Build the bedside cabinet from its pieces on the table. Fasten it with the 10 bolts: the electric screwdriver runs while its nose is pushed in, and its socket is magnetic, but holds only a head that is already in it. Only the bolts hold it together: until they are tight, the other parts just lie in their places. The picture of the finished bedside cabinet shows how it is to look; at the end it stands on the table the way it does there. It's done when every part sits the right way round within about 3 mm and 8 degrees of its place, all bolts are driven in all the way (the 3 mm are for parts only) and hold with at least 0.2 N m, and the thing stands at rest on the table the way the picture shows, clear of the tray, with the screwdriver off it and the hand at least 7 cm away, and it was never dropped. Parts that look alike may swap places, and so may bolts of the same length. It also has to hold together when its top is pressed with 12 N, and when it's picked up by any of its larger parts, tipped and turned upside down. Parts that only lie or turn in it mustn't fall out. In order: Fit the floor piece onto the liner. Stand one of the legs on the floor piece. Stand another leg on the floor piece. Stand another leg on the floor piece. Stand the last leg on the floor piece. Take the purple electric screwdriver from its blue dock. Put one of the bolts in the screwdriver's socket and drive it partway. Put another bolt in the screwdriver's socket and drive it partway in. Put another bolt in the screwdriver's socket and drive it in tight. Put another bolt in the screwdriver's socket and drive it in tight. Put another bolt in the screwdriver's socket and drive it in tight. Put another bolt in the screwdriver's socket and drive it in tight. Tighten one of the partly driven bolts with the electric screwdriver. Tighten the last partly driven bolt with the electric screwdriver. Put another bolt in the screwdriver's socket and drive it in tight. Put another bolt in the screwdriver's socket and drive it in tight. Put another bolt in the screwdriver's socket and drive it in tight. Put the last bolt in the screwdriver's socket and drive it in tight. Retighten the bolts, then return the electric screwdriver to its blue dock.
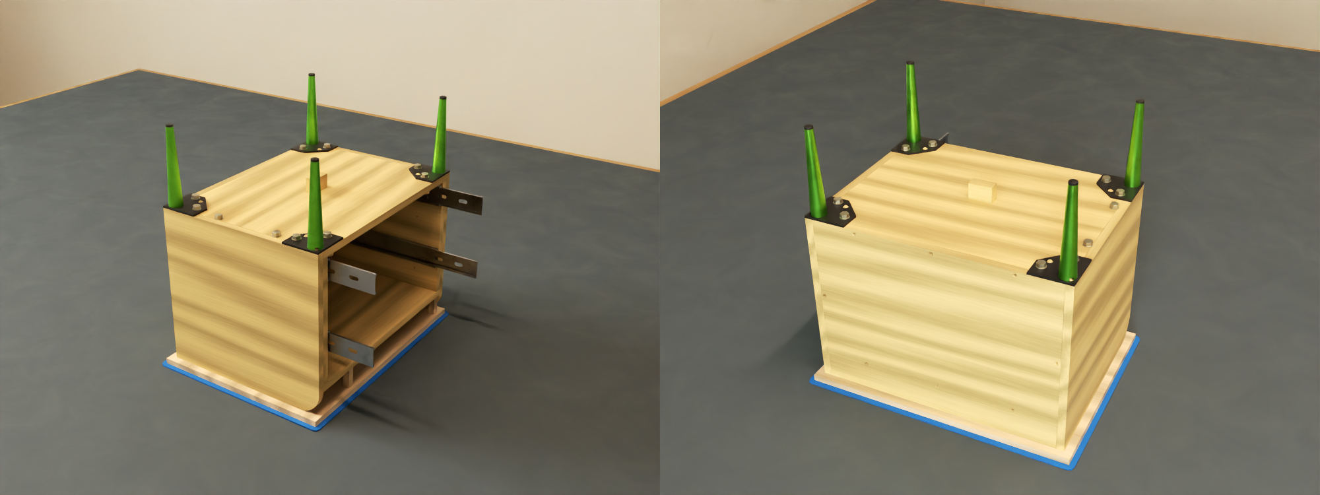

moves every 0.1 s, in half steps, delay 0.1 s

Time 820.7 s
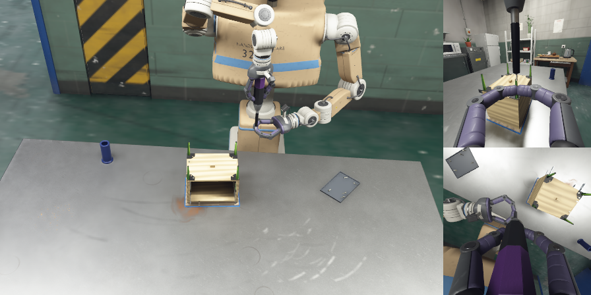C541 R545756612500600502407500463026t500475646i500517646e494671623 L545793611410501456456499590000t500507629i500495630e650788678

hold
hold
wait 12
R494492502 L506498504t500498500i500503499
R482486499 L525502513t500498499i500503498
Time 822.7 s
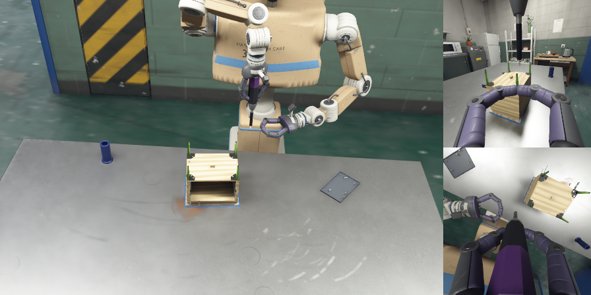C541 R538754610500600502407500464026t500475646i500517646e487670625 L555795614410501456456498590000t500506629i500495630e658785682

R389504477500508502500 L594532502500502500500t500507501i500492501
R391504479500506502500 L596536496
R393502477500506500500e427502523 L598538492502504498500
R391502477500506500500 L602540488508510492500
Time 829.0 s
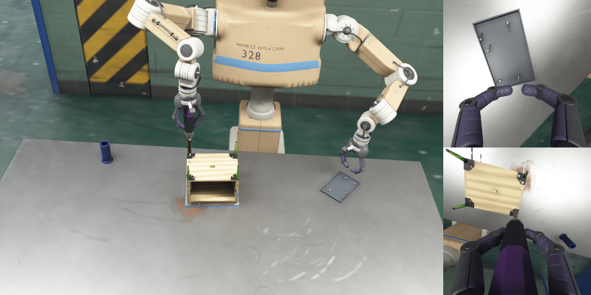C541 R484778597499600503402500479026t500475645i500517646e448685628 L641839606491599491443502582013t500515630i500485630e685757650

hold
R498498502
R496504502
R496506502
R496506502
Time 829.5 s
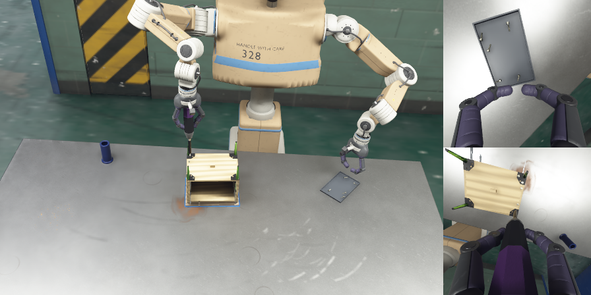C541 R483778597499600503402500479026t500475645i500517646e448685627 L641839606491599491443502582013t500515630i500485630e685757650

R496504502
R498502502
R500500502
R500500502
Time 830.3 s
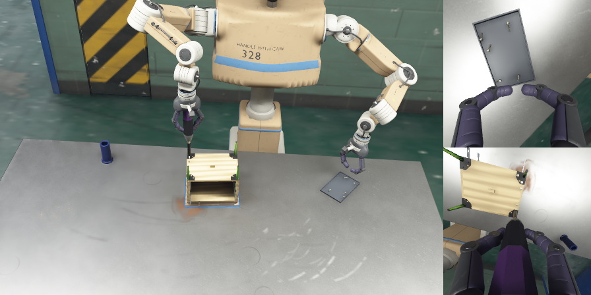C541 R483781597499600503402500479026t500475645i500517646e448686627 L641839606491599491443502582013t500515630i500485630e685757650

R498498504
R498496504
R496496502
R496498502
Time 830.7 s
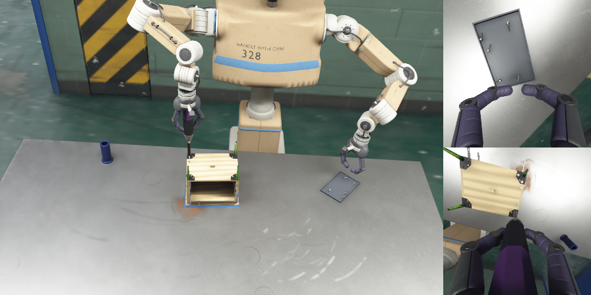C541 R483781597499600503402500479026t500475645i500517646e448687627 L641839606491599491443502582013t500515630i500485630e685757650

R498498502
R500494500
R500494500
R502498500
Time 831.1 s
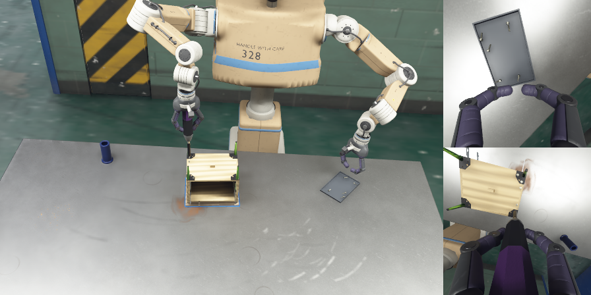C541 R483781597499600503402500479026t500475645i500517646e448687627 L641839606491599491443502582013t500515630i500485630e685757650

R502498502
R502494504
R500494504i500462478
R500498506
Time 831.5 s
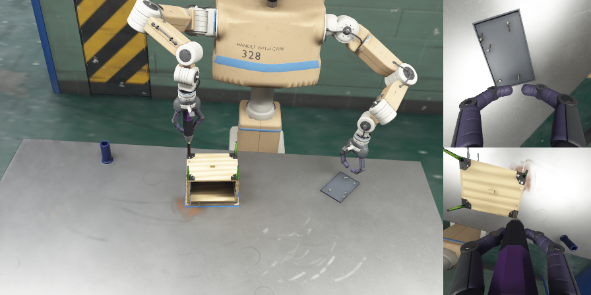C541 R483781596499600503402500479026t500475645i500517646e448687626 L641839606491599491443502582013t500515630i500485630e685757650

hold
R498496504
hold
R498498504
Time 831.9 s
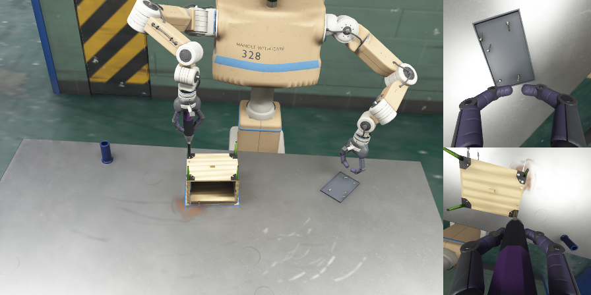C541 R483781597499600503402500479026t500475645i500517646e448687626 L641839606491599491443502582013t500515630i500485630e685757650

R498498502
R498494502
R498494500
R500498502
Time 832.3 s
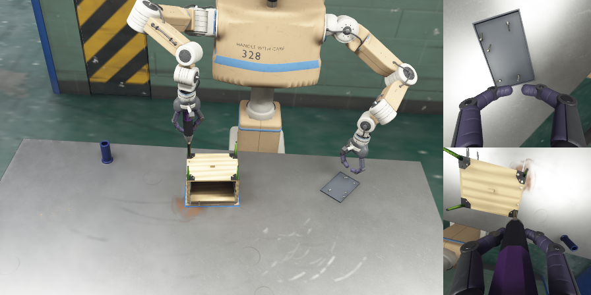C541 R483782597499600503402500479026t500475645i500517646e448687626 L641839606491599491443502582013t500515630i500485630e685757650

hold
R500496502
hold
hold
hold
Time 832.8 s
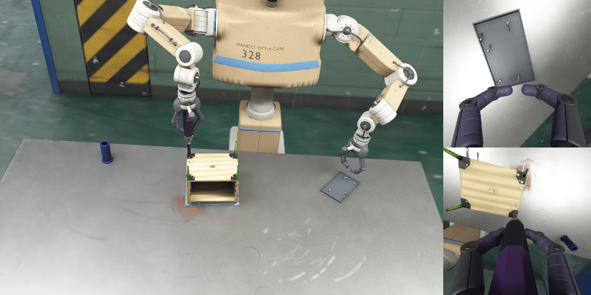C541 R483782597499600503402500479026t500475645i500517646e448687626 L641839606491599491443502582013t500515630i500485630e685757650

hold
Re467596481
hold
hold
hold
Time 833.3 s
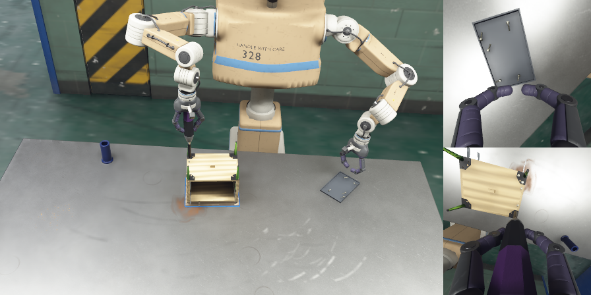C541 R483782596499600503402500480026t500475645i500517646e444698624 L641839606491599491443502582013t500515630i500485630e685757650

hold
R502496504
hold
R498498502
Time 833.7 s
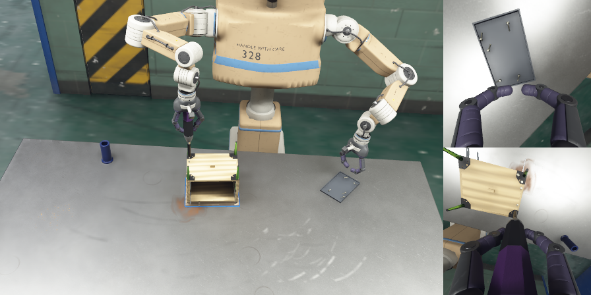C541 R483782597499600503402500479026t500475645i500517646e444699624 L642839606491599491443502582013t500515630i500485630e685757650

hold
hold
R500496504
hold
hold
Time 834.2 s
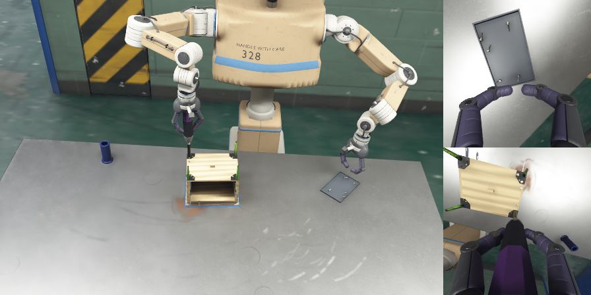C541 R483782597499600503402500479026t500475645i500517646e444700624 L641839606491599491443502582013t500515630i500485630e685757650

Ri500462477
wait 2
R500496502
R500498502
R500502502
R498506502
hold
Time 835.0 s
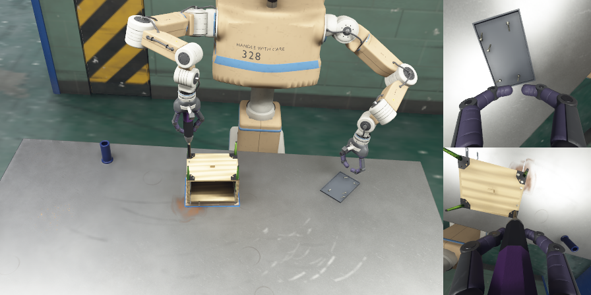C541 R483783597499600503402500480026t500475645i500517646e444700624 L641839606491599491443502582013t500515630i500485630e685757650

hold
R498502504
hold
hold
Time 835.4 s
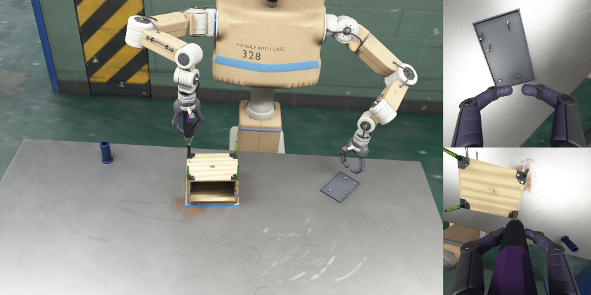C541 R483783597499600503402500479026t500475645i500517646e444700624 L642839606491599491443502582013t500515630i500485630e685757650

hold
R498504504
hold
R498504504
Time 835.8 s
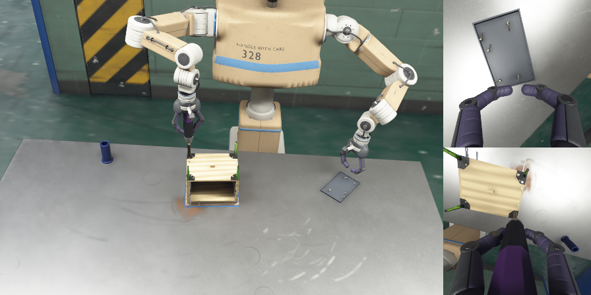C541 R483783597499600503402500479026t500475645i500517646e444700624 L642839606491599491443502582013t500515630i500485630e685757650

hold
R498504504
hold
R498504504
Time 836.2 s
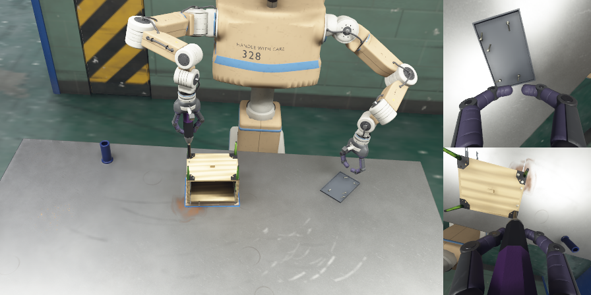C541 R483784597499600503402500479026t500475645i500517646e444700624 L642839606491599491443502582013t500515630i500485630e685757650

hold
R498506504
hold
R498504504i500463478
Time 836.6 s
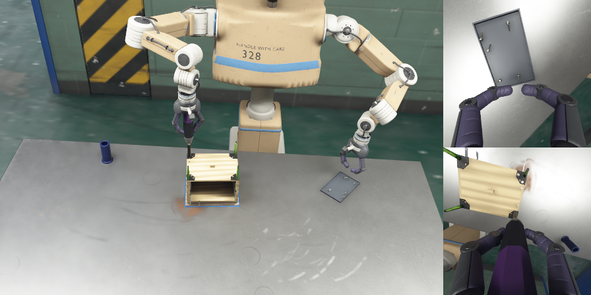C541 R483784597499600503402500479026t500475645i500517646e444701624 L642839606491599491443502582013t500515630i500485630e685757650

hold
R498504504
hold
hold
